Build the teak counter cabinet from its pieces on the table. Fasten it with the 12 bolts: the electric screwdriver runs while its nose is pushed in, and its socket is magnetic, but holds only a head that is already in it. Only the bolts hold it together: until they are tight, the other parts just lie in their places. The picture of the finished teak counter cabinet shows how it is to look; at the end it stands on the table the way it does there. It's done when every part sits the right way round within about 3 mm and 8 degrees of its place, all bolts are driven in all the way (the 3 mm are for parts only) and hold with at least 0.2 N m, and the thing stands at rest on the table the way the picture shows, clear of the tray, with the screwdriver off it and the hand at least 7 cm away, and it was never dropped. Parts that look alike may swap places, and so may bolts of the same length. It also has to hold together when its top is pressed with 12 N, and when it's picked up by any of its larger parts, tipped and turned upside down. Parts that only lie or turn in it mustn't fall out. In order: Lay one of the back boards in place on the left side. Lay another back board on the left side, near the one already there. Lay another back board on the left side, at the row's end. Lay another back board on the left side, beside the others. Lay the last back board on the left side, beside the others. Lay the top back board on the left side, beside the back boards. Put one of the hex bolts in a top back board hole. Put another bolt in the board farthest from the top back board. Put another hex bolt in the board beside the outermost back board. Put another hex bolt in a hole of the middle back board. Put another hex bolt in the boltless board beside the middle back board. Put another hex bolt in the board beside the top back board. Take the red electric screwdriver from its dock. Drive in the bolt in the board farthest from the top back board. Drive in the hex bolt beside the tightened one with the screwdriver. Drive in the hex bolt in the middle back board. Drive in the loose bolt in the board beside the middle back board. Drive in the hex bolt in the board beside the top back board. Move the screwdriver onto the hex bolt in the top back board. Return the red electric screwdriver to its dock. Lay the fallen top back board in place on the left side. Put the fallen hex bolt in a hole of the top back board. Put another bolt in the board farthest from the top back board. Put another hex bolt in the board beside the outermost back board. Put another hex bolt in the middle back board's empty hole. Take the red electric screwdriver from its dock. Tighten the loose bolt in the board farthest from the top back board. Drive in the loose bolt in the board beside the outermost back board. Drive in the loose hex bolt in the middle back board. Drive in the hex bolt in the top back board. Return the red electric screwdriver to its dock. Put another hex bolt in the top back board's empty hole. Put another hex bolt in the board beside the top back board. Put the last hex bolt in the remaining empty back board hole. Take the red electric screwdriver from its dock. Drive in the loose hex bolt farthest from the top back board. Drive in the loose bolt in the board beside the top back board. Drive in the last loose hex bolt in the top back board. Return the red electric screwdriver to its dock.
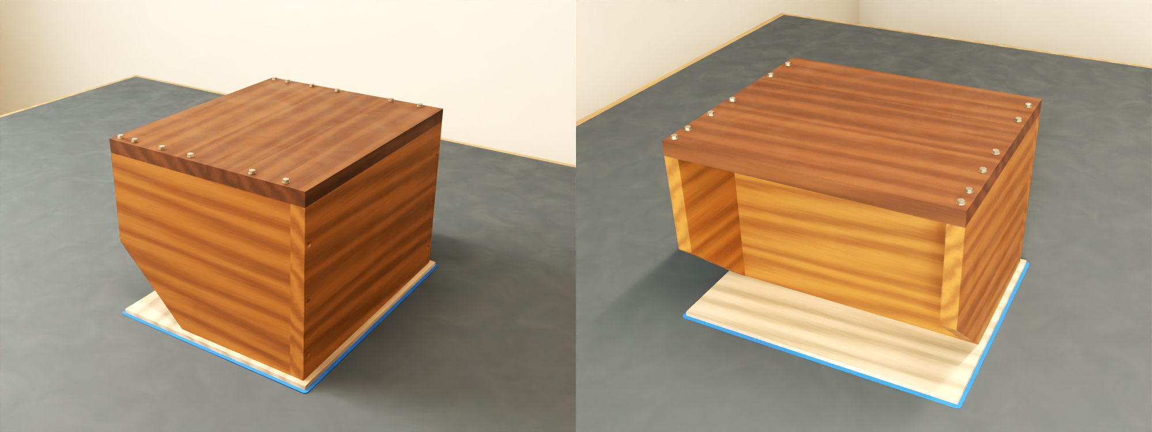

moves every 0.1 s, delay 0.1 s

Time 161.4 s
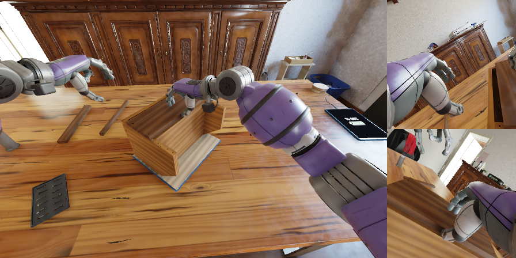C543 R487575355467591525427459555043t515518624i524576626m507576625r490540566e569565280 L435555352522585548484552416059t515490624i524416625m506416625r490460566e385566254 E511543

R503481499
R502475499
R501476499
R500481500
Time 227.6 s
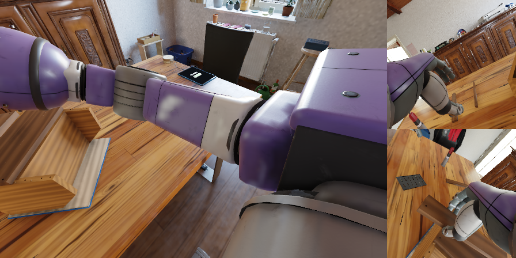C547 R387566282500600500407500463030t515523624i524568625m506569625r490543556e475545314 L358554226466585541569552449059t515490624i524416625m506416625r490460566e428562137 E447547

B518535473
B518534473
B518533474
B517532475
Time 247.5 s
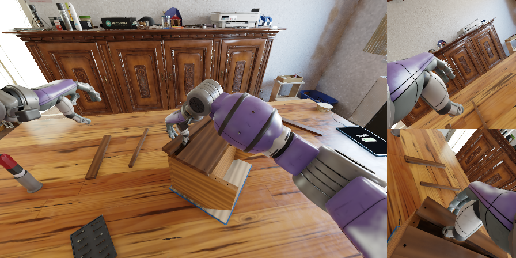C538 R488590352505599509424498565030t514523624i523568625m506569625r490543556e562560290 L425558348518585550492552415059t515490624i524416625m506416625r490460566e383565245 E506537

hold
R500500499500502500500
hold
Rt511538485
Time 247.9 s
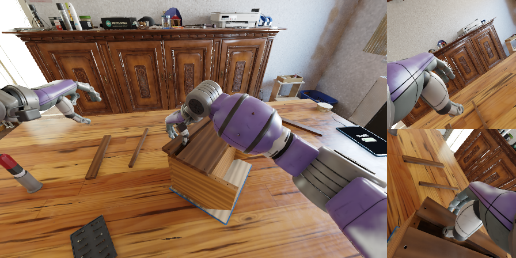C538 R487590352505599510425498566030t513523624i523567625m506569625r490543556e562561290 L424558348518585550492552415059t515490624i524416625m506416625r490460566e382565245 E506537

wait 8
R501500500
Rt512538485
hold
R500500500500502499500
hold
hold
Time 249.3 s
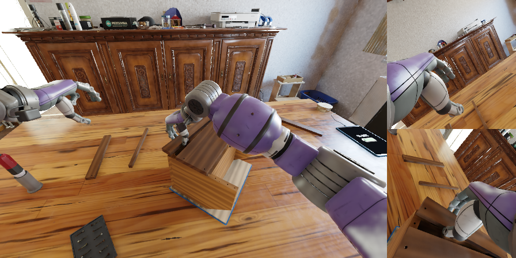C538 R487590352506599509425498567030t514523624i523567625m507569625r490543556e562561290 L424558348518585550492552415059t515490624i524416625m506416625r490460566e382565245 E506537

R501499500
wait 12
Rt512538485
hold
Rt512537486i498482494
R500500500500501500500t506518496i499491498m499491497
Rt499500500i499500500m500500501
Rt500499500i500501500m500501500
Rt500499500i500502500m500502500
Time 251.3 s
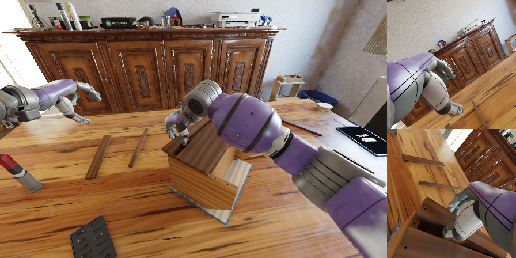C538 R488590352506599509425498566032t514521624i523568626m507569626r490543556e562560290 L425558348518585550492552415059t515490624i524416625m506416625r490460566e383565245 E506537

Rt501499499i500502499m500502499
Rt500498500i500503500m500503500
Rt501497500i500504500m500504500r500499504
Rt501499500m500502500r500499505
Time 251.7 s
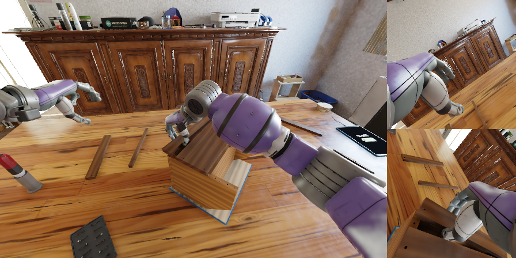C538 R488590352506599509426498567037t514519624i523571625m507572625r490543556e562561290 L424558348518585550492552415059t515490624i524416625m506416625r490460566e382566245 E506537

Rt501501500r500499505
R501500499r500499505
Rr500499505
R501500500t500501500r500499504
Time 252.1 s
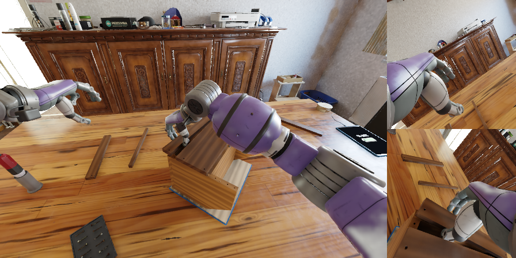C538 R488590352506599509426498567040t515519624i523574625m507574625r490541562e562561290 L424558348518585550492552415059t515490624i524416625m506416625r490460566e382565245 E506537

hold
R501499500
hold
hold
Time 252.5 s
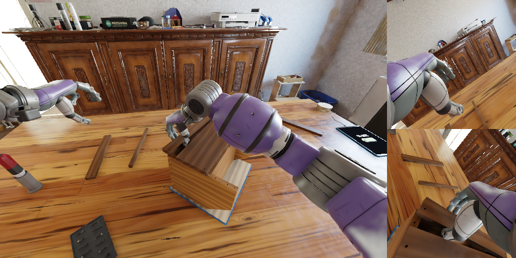C538 R488590351506599509426498567040t515519624i523574625m507574625r490540566e562561290 L425558348518585550492552415059t515490624i524416625m506416625r490460566e383566245 E506537

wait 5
Rt500498500i500502500m500501500
R500500500498498499500
R499499501495497497500
R499498501492496495500
R498498501490494493500
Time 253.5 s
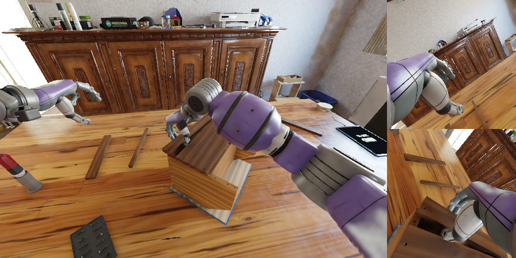C538 R488590352508599506424502565042t515518624i523576625m507575625r490540566e561559291 L424558348518585550492552415059t515490624i524416625m506416625r490460566e382565245 E506537

R499497501489494492500
R499497500489494493500
R500498499490495494500
R501498499492495495500e484482504
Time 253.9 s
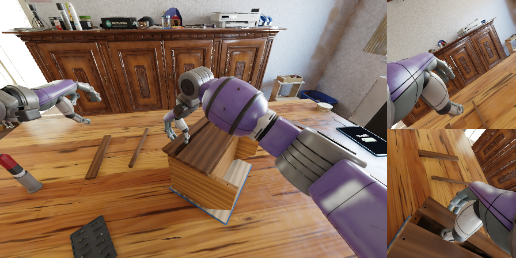C538 R488589351519598491420520557043t515518624i523576625m507575625r490540566e551552294 L425558348518585550492552415059t515490624i524416625m506416625r490460566e383566245 E506537

R504499498495497497500
R507499496e507494501
R508501495
R508500496
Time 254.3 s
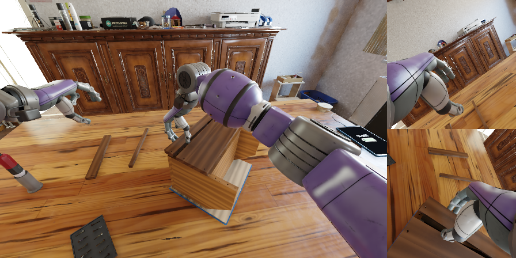C538 R490589350524596484419529551043t515518624i523576625m507576625r490540566e549547294 L425558348518585550492552415059t515490624i524416625m506416625r490460566e383566245 E506537

R506501496
R504500497
R504500498500500499500
R503500498
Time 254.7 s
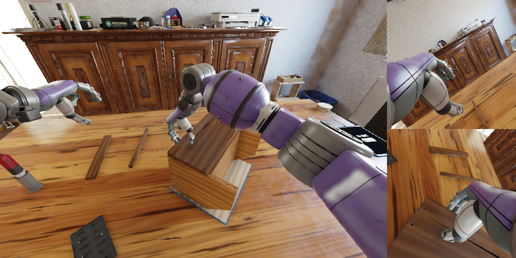C538 R492589348524596485419528551044t515518624i523577625m507577626r490540566e553548294 L425558348518585550492552415059t515490624i524416625m506416625r490460566e383566245 E506537

hold
R501500500i500497500m499497499
R499497501i500496500m499496499
R497492502i500495500
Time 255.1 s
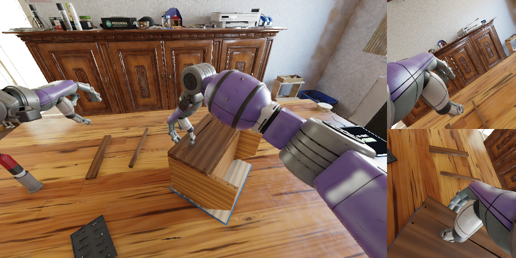C538 R493588348525596485419529551046t515518624i524578626m507578626r490540566e553548294 L425558348518585550492552415059t515490624i524416625m506416625r490460566e383566245 E506537

R497480502m500496499
R498470501
R499473501i500501499m500500501
R500481501i500502500m500502501
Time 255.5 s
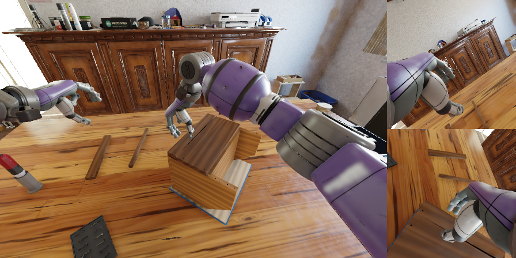C538 R492580349525596485419529551041t515517624i523574626m506574625r490540566e551543295 L425558348518585550492552415059t515490624i524416625m506416625r490460566e383566245 E506537

R500489500
hold
R500500500
hold
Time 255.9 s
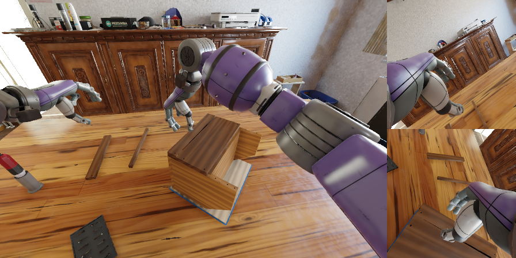C538 R492575349525596485419529551043t515518624i524576626m506576626r490540566e550540295 L425558348518585550492552415059t515490624i524416625m506416625r490460566e383566245 E506537

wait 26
B502501502
B509504513
B520510531
B531516548
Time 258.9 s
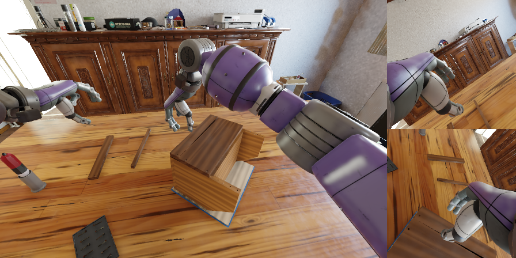C537 R491575349525596485419529551043t515518624i524576626m506576626r490540566e551541295 L424558348518584551492552415059t515490624i524416625m506416625r490460566e383566246 E506537

B538520558
B539521559
B535518553
B527514543
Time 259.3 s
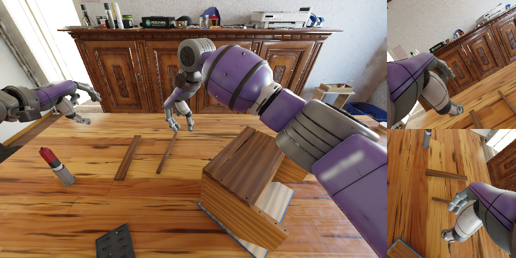C538 R492575349525596484419529551043t515518624i524576626m506576626r490540566e553540291 L425558348518585550492552415059t515490624i524416625m506416625r490460566e384566245 E506537

B515508525
hold
hold
hold
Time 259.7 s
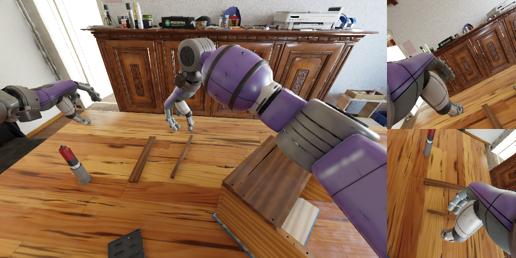C538 R492575349525596484419529551043t515518624i524576626m506576626r490540566e550540295 L425558348518585550492552415059t515490624i524416625m506416625r490460566e383566245 E506537

hold
hold
hold
hold
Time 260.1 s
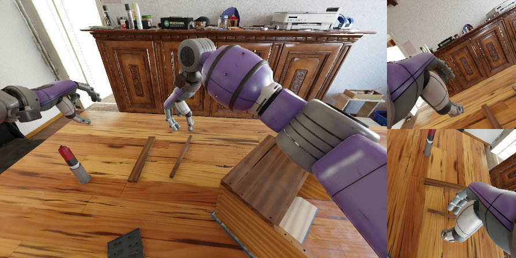C538 R492575349525596485419529551043t515518624i524576626m506576626r490540566e550540295 L425558348518585550492552415059t515490624i524416625m506416625r490460566e383566245 E506537

hold
hold
hold
hold
hold
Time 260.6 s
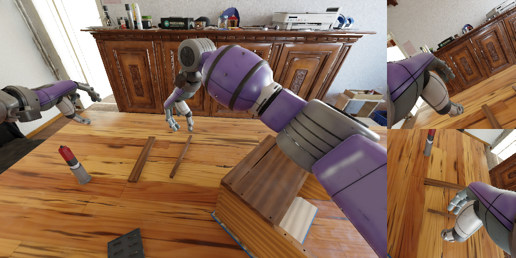C538 R492575349525596485419529551043t515518624i524576626m506576626r490540566e550540295 L425558348518585550492552415059t515490624i524416625m506416625r490460566e383566245 E506537

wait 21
E496501
E476504
E446510
E418515
E405518
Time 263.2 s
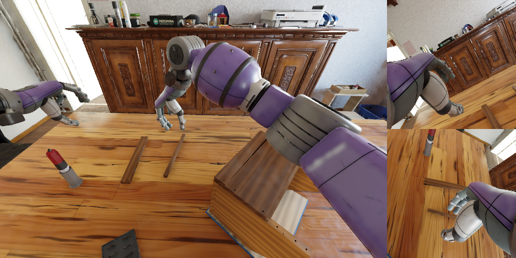C538 R481575348526596487415529544043t515518624i524576626m506576626r490540566e544540299 L414558341513585552499552415059t515490624i524416625m506416625r490460566e381565235 E501538

E413517
E441511
hold
hold
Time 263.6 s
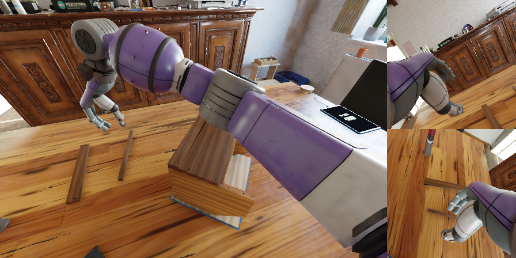C543 R439573333529596497405529510043t515518624i524576626m506576626r490540566e515538311 L379556303494585553530552420059t515490624i524416625m506416625r490460566e387564192 E480542

hold
hold
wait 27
R501500503500502500500 L502501502501501500500t500494500i500505500m500505500
R504499510501506499500 L508504507502503500500
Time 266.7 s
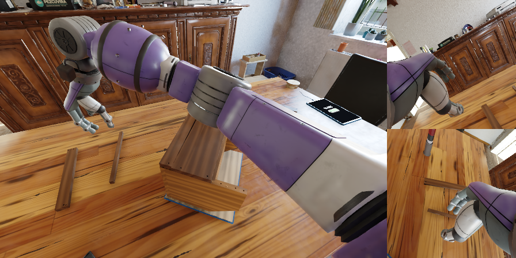C543 R435573331529596498405529506043t515518624i524576626m506576626r490540566e512538311 L376556298492585553533552421059t515490624i524416625m506416625r490460566e388564187 E477542

R510498521502511498500 L516508513504505501500i500505500m500505500
R516498533502518498500 L525512521507508501500t500496500i500504500m500505500
R520497539502523498500 L532515526509511502500t501492499i499504499m500504499
R522497538503524498500 L534513527509512504500t501480497i499510499m500509498r500500497
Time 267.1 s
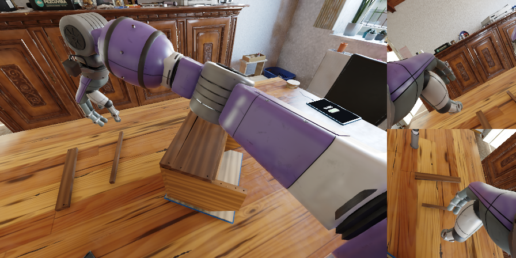C543 R439572340531595495408531523043t515518624i524576626m506576626r490540566e513537312 L383559304496581558527557422047t515484624i524422626m506422625r490460566e390569190 E477542

R523498535503524498500 L536511526509512505500t502471493i499515497m499514496
R527499536502526499500 L540510526510514507500t499506501i501498501m500498501r500500501
R529500533502526500500 L541508525510514510500t499516503
R532501531502527500500 L543506523509514512500
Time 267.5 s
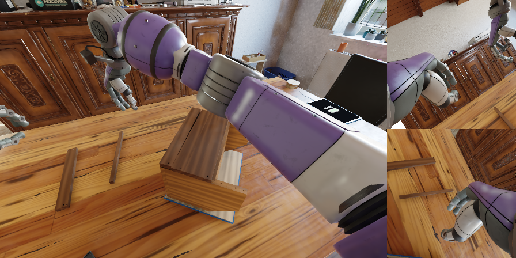C543 R449572355530595486424532557043t515518624i524576626m506576626r490540566e517534314 L400564316501572569507569428015t516463621i523434624m506433623r490460564e394577198 E477542

R533501527501527500500 L544504521509515514500i500497500
R534502523500525501500e520498507 L544502520509514516500
R535503521499525501500 L545502518509514518500
R536503518499525502500 L545500516509514519500
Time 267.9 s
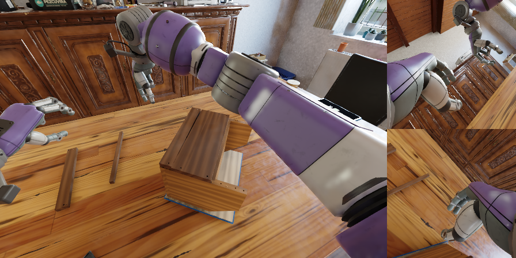C543 R464572367521595476453531583043t515518624i524576626m506576626r490540566e525534317 L419566326503562578476576440043t515482624i524424626m506424625r490460566e396580207 E477542

R537504515499526502500 L545500514509514520500
R539504512498525502500 L544499511508513521500
R539505509497524502500 L541498508507512521500
R540506507496524501500 L539498506506512521500
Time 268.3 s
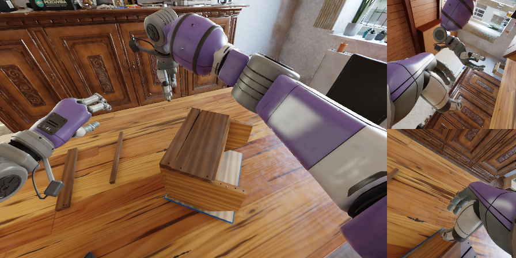C543 R479574374507595469486532594043t515518624i524576626m506576626r490540566e536537319 L439565333501552585443571458043t515482624i524424625m506424625r490460566e395578217 E477542

R539507504496522501500 L536499504506512521500
R540508502496522502500e530505501 L535499502505512522500
R535506501496519502500 L535498500505512523500e496480525
R523504501497512501500 L533499499504512523500
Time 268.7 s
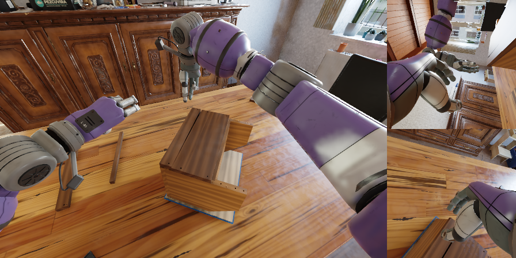C543 R496577376492593463519538591043t515518624i524576626m506576626r490540566e549540320 L455564335501544590417550476043t515482625i524424625m506424625r490460566e394570227 E477542

R512502500498507500500 L531500498503512523500
R503500500 L528499496503512523500
L528501495502513524500
R500500500 L527502494502513524500
